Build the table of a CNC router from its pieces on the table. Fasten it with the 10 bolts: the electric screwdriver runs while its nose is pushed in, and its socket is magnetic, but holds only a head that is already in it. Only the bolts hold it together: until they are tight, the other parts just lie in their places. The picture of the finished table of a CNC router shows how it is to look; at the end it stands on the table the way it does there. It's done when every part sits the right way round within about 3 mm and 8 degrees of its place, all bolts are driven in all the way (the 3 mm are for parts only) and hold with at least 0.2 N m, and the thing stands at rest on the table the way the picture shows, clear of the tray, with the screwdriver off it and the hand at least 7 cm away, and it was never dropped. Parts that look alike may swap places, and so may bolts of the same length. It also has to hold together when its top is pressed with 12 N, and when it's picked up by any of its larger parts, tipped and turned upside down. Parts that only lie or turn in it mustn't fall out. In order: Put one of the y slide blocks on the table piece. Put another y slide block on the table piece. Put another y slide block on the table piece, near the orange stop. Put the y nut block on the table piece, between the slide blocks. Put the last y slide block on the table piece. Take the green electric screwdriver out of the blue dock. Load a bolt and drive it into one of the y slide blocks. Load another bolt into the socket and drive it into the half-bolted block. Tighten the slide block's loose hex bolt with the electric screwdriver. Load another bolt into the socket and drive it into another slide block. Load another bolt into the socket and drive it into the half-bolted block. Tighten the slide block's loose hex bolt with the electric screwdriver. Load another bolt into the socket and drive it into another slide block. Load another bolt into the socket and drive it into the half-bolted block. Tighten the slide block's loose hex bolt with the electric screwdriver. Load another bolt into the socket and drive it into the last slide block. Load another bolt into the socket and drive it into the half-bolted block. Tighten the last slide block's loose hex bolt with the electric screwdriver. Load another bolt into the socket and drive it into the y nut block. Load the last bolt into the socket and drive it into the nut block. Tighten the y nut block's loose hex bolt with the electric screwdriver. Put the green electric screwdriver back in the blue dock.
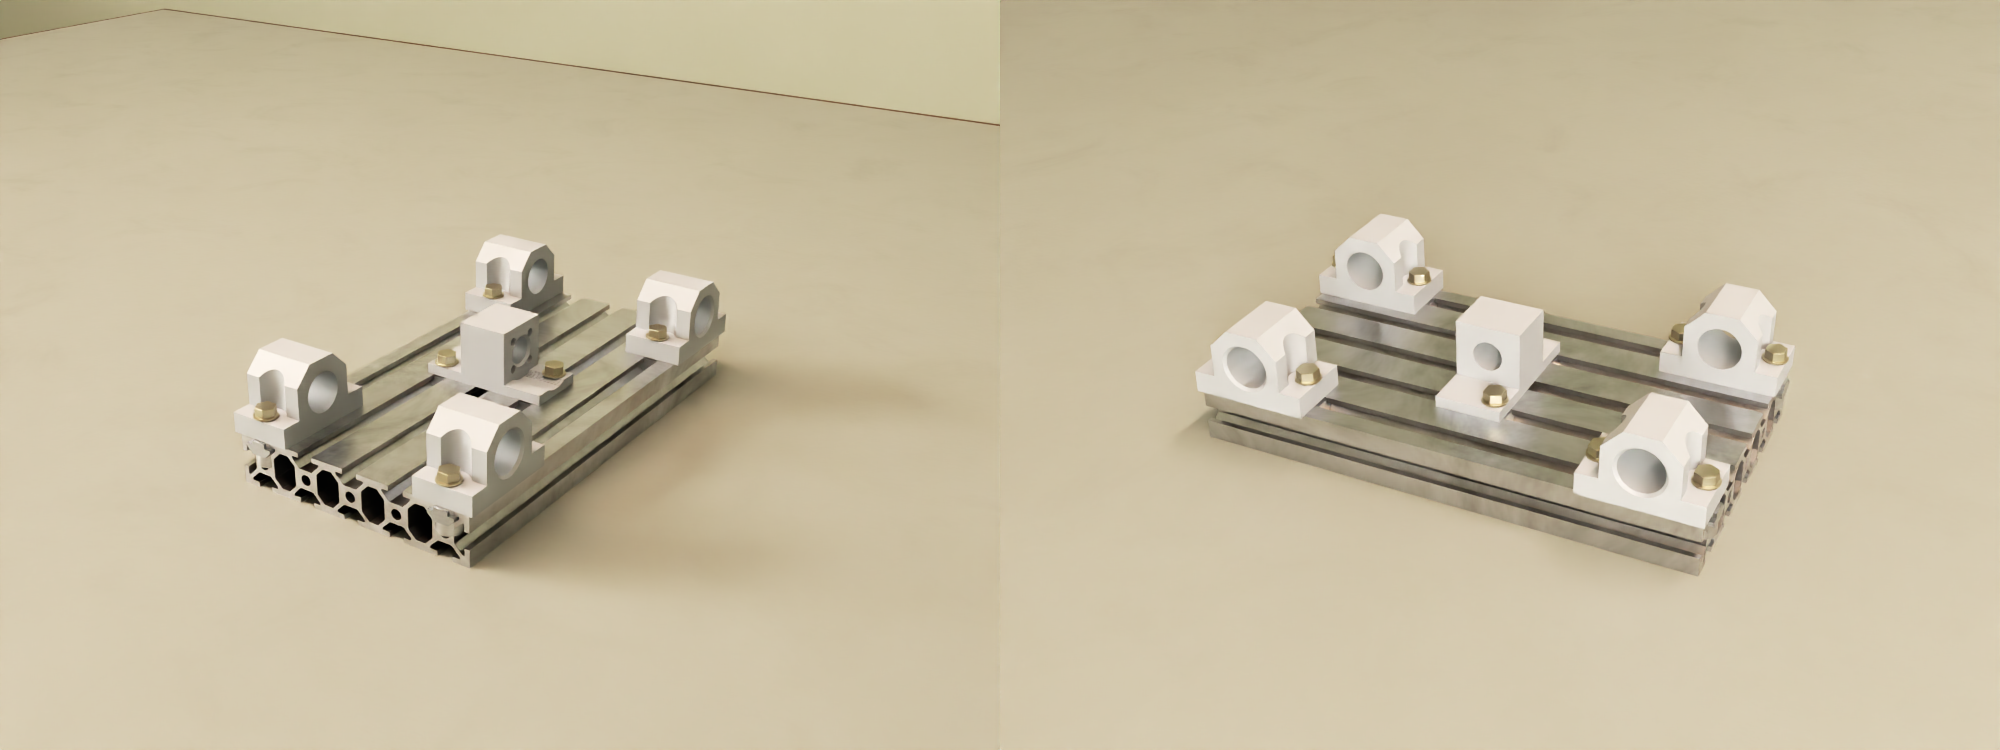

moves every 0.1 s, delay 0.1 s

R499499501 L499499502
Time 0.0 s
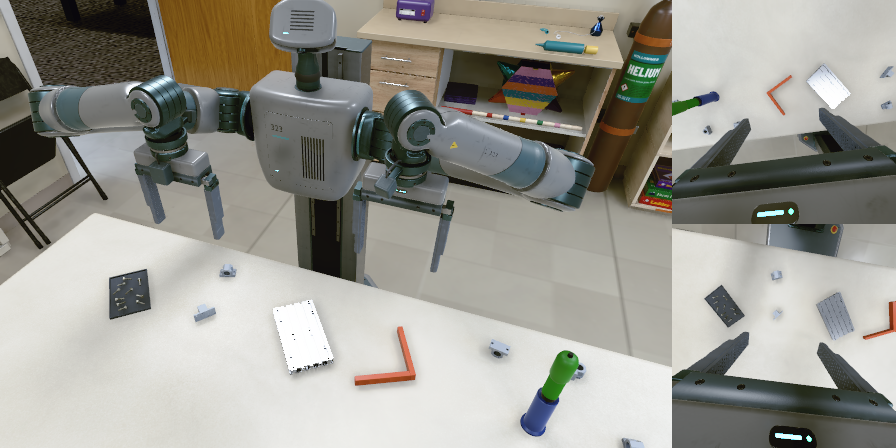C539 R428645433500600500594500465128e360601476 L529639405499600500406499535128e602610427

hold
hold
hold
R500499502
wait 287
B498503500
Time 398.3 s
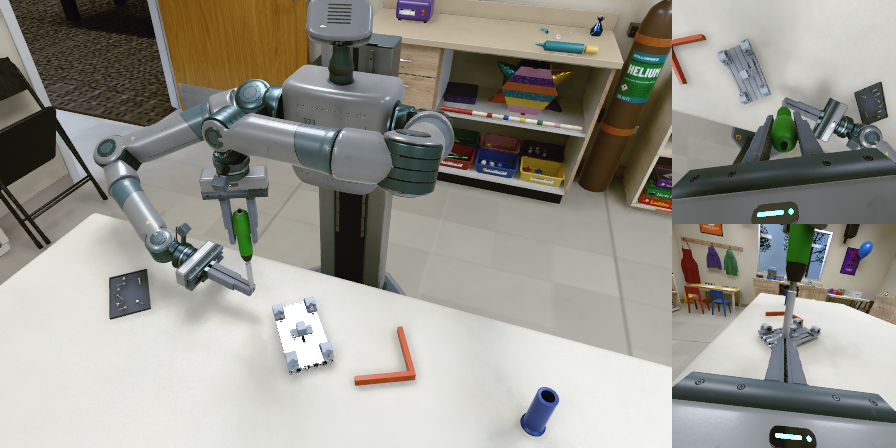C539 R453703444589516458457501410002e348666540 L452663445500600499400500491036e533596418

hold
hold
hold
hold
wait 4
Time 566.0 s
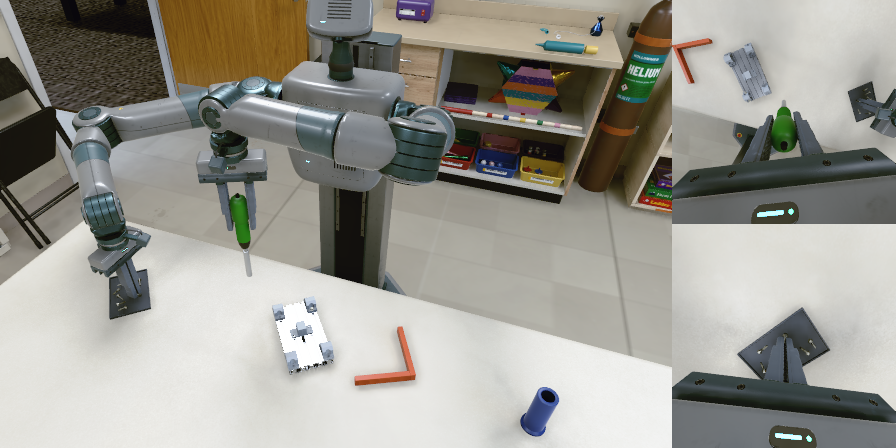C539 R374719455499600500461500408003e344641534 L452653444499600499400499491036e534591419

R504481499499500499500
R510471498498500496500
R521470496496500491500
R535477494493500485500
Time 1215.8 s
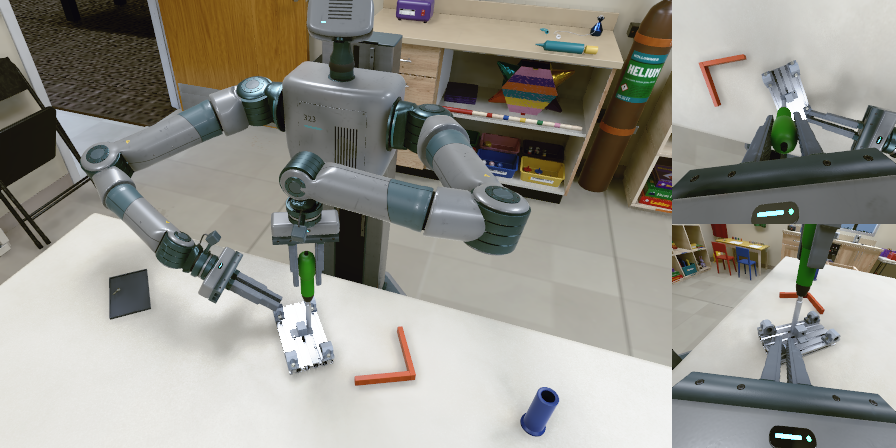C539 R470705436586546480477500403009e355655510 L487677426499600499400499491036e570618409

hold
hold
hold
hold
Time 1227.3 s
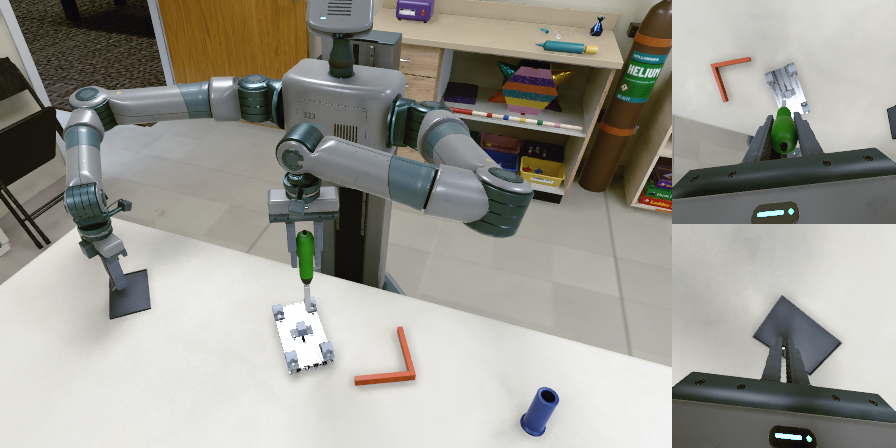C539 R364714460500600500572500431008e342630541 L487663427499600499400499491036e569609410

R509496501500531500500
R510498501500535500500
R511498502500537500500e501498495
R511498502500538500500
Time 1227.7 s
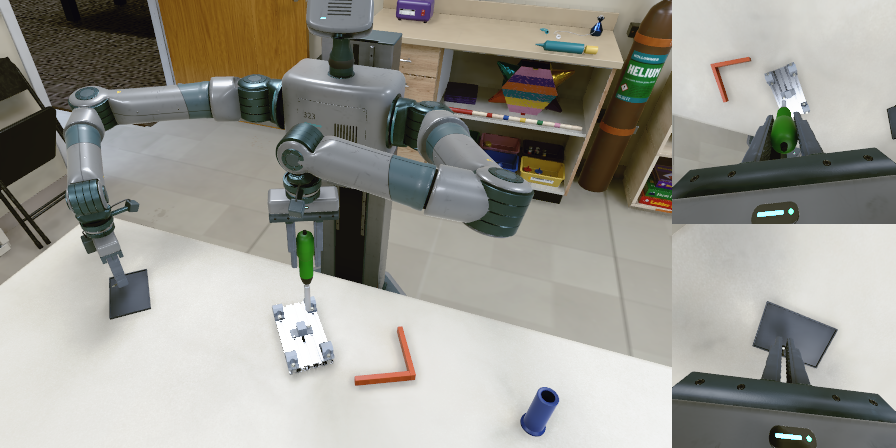C539 R367713460500600500542500409008e342630540 L487663426499600499400499491036e569609410

R511499503500535500500
R509501503500531500500
R507505502500523500500
R504510501500515500500
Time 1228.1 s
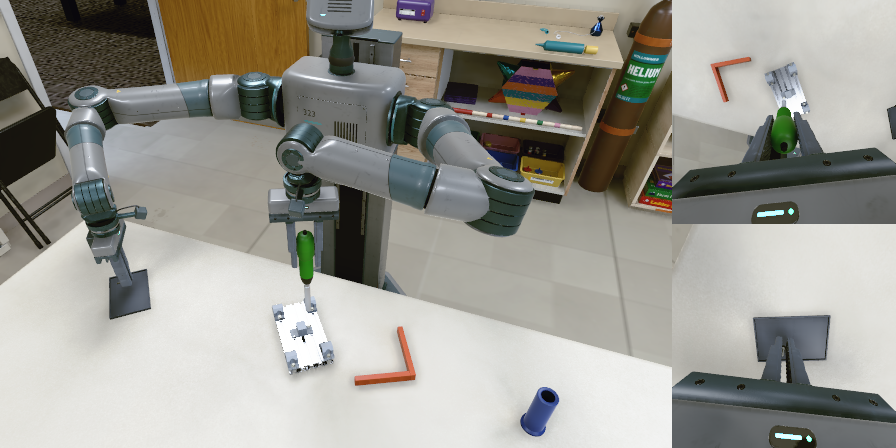C539 R369713461500600501511501401008e343630540 L487663427499600499400499491036e570609409

R503513500
R501513500
R501509500
R501504501499501500514
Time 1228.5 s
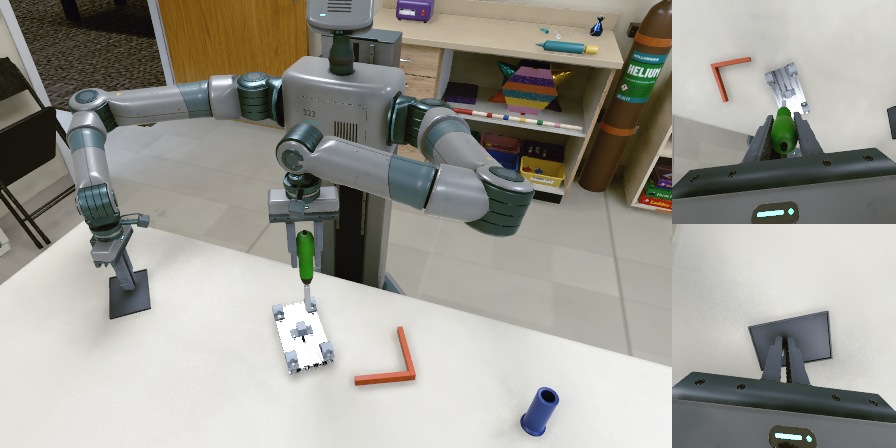C539 R370718461500600501502501400008e343631539 L487663426499600499400499491036e570609409

R501501501499501500509
hold
hold
hold
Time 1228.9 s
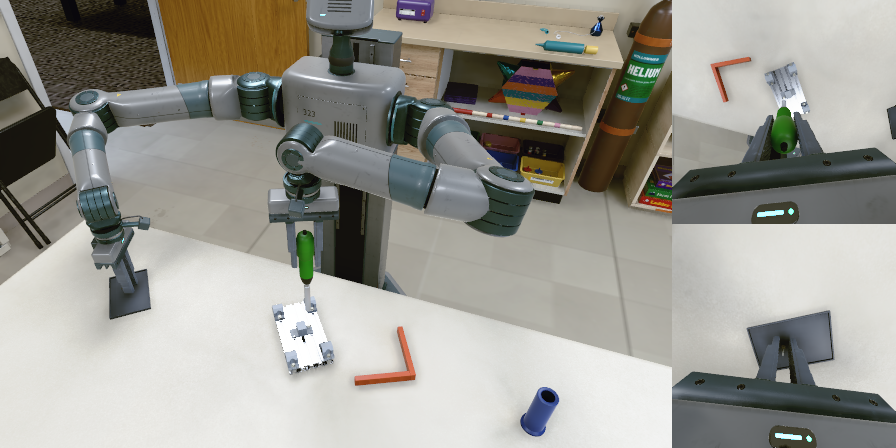C539 R370718461500600500501500400017e343632539 L487663427499600499400499491036e570609409

R501494501
R501489501
R497484501
R491481501
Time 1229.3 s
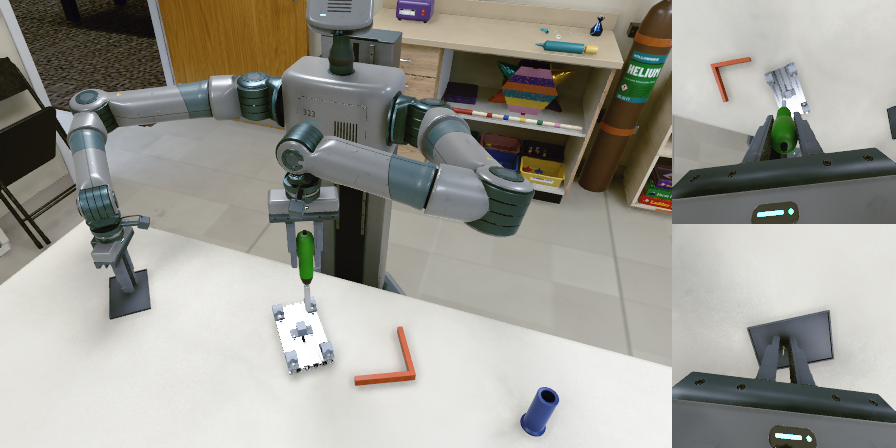C539 R369716461500600500501500400017e343631540 L487663427499600499400499491036e570609409

R487482501
R485485500
R488490500
R494494500500499501492
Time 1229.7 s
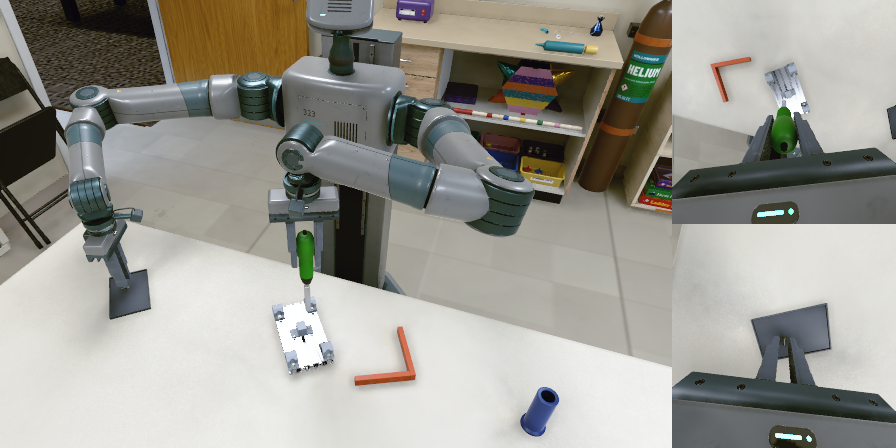C539 R365711461500600500501500400017e342629542 L487663427499600499400499491036e570609409

hold
hold
R501498501500500500500
hold
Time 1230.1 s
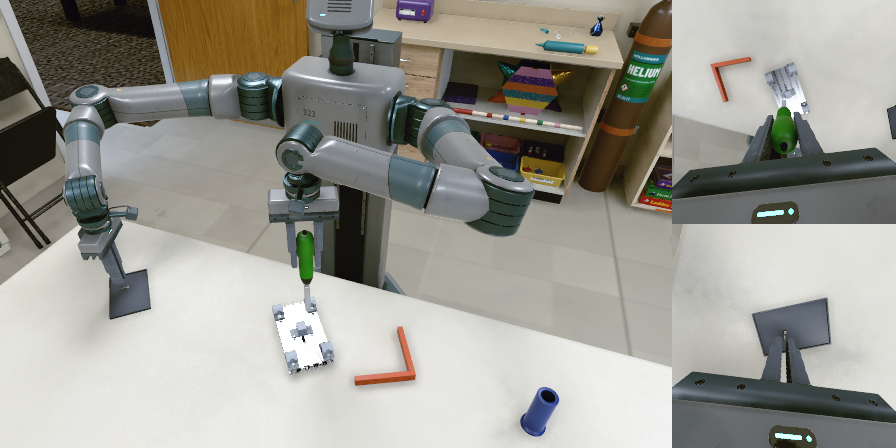C539 R364711461500600500502500400008e342629542 L487663427499600499400499491036e570609409

hold
hold
R501499500
hold
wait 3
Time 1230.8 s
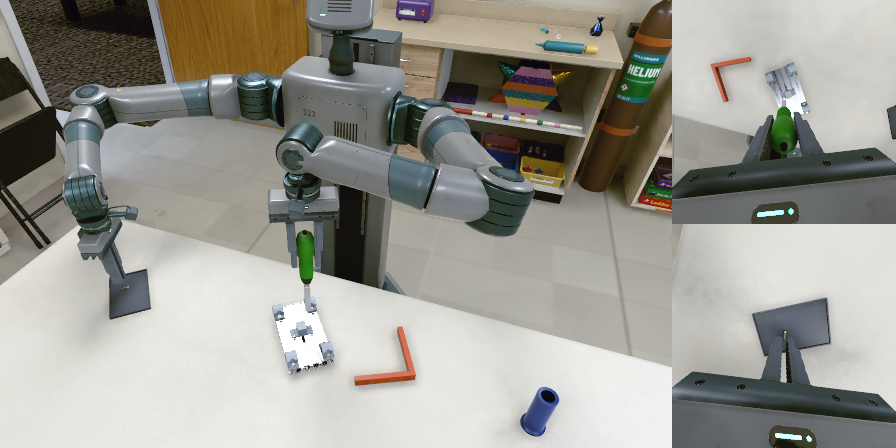C539 R364711461500600500501500400008e342629542 L487663427499600499400499491036e570609409

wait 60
R499500501
R497503501
R495504501
R495505502
R496503502
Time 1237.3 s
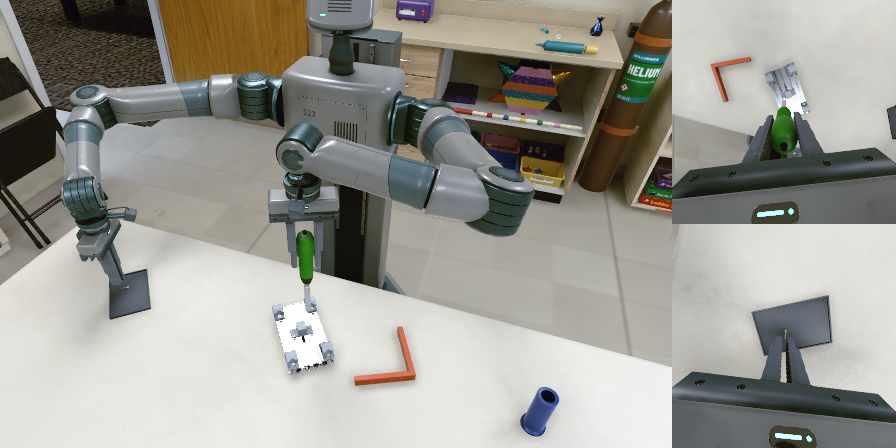C539 R362713461500600500501500400008e342630542 L487663427499600499400499491036e570609409

hold
hold
hold
R501499500
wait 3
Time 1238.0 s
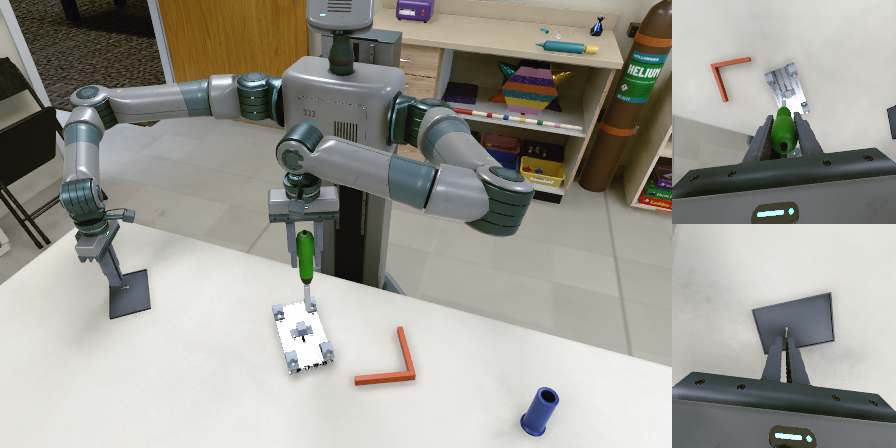C539 R362713461500600500501500400008e342630542 L487663427499600499400499491036e570609409

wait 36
R502499500
R503500500500499500500
R503501500
R503502500500498500500
R503503500500498500500
R504504500500497500500
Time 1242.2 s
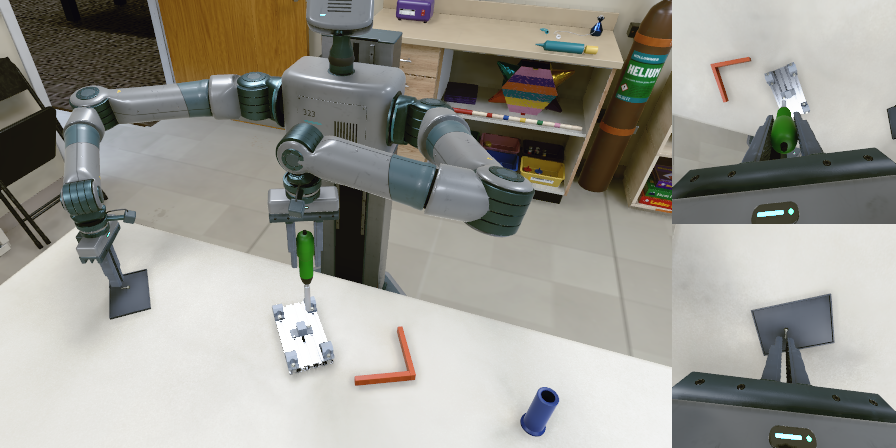C539 R362714461500600500503500400008e342630542 L487663427499600499400499491036e570609409

R504505500
R503505500500498501500
R503505500
R502505500500499500500
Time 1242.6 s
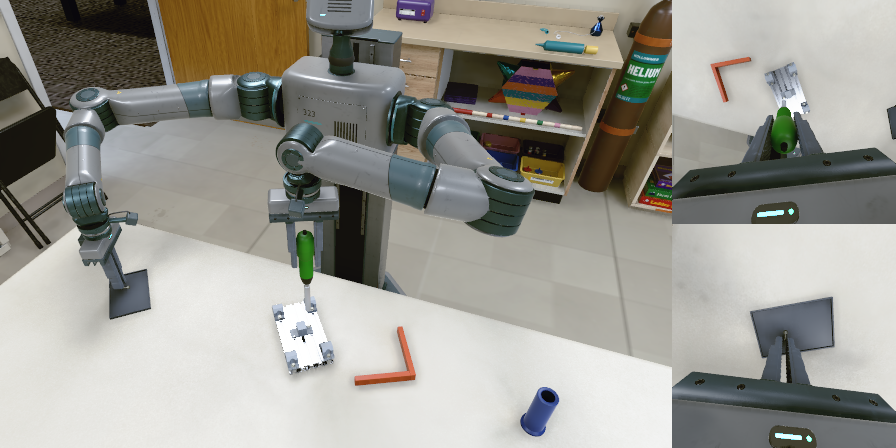C539 R363716460500600500505500400008e342631541 L487663427499600499400499491036e570609409

R502505500
R501505501
R501504501
R501503501
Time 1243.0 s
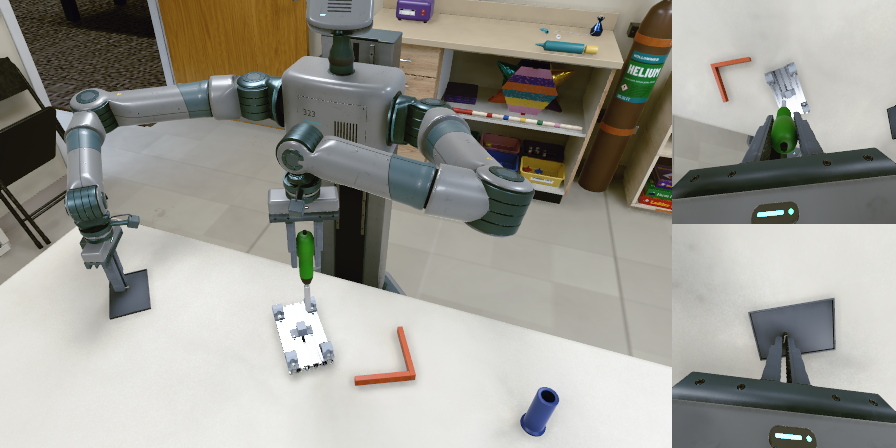C539 R364718460500600500506500400008e342632541 L487663427499600499400499491036e570609409

hold
hold
hold
R501499500500500500492
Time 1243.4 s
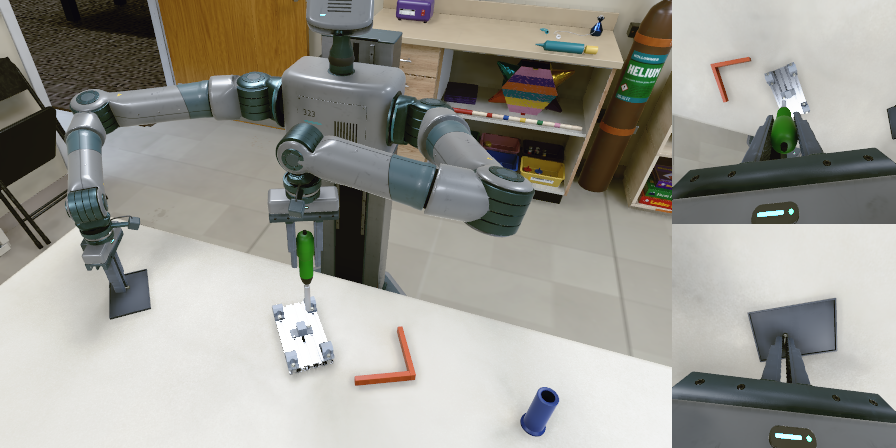C539 R364719460500600500506500400008e342632541 L487663427499600499400499491036e570609409

hold
hold
hold
hold
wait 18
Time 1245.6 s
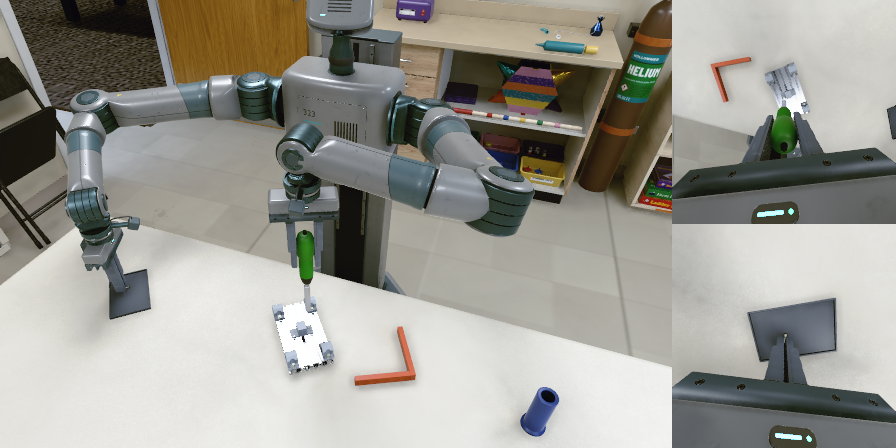C539 R364719460500600500506500400003e342632540 L487663427499600499400499491036e570609409

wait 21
R501498501
R501494501
R501488501
R506479500499501499500
R512470499498502497500
R523470497496503492500
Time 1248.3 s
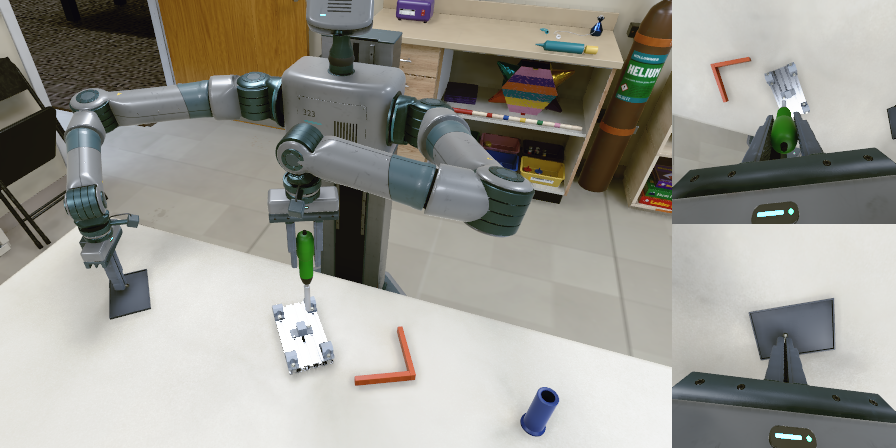C539 R365714460501600499505499400003e342631542 L487663427500600499400499491036e570609409

R535477495494505486500
R550486492492507479500
R563493490491509474500e499506510
R571495487490511470500
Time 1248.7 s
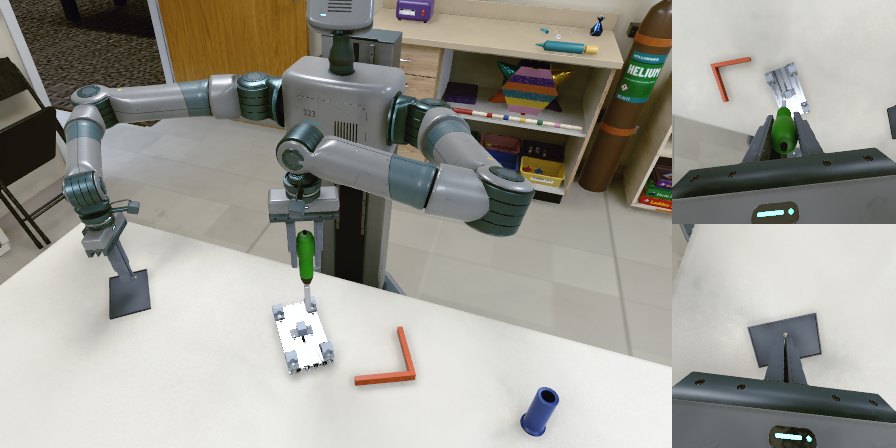C539 R378708458520598491498492400003e342631545 L487663427499600499400499491036e570609409

R575495485490511468500
R577495485490511467500
R577496485490511466500
R577496486491511465500 L497497502
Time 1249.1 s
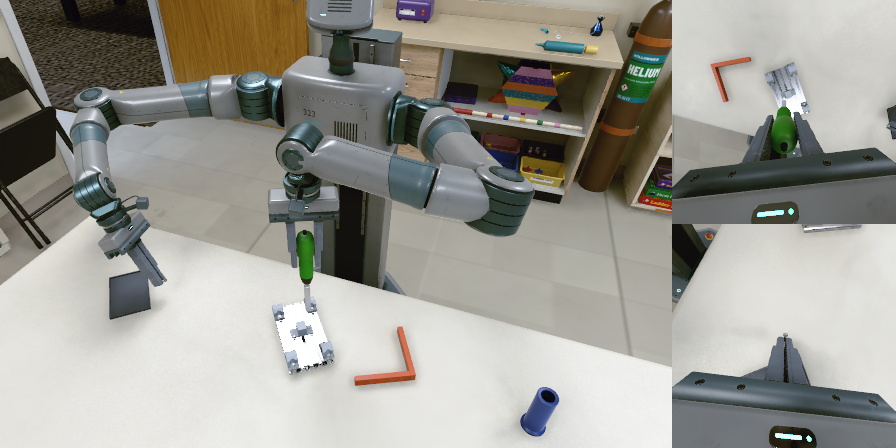C539 R399707454546586480484486402003e342636548 L487663427499600499400499491036e570609409

R576494487492510465500e503526500 L492496505
R575493488493509465500 L480492511
R573493488494508465500 L468488518
R571494488495507465500 L456485524
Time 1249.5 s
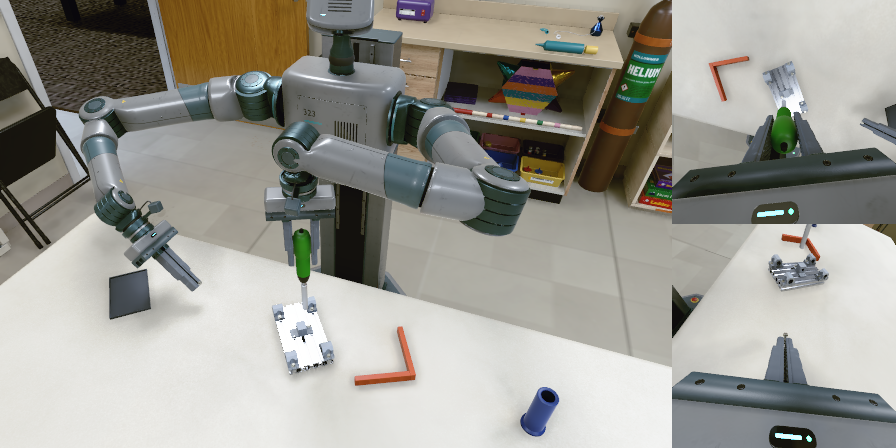C539 R426706449574558466467488406003e343645547 L482661429500600499400500491036e563607409

R567494489495506466500 L448484528
R560493490496505469500 L444483531
R551494492496504474500 L444483531
R539494494497503480500 L449488528
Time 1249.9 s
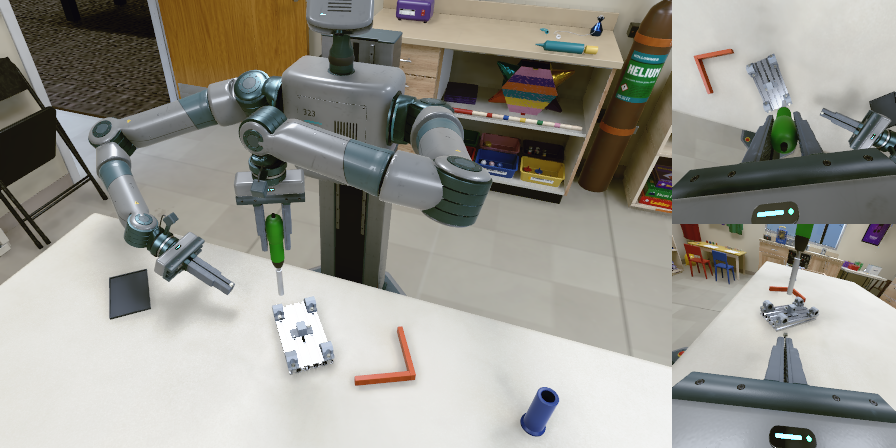C539 R444704446587532461460496408003e348662544 L466657437500600499400500491036e544603412

R527496496498502486500 L458497523e455494512
R517497498499502491500e508520497 L471506516
L484513510
L493512505
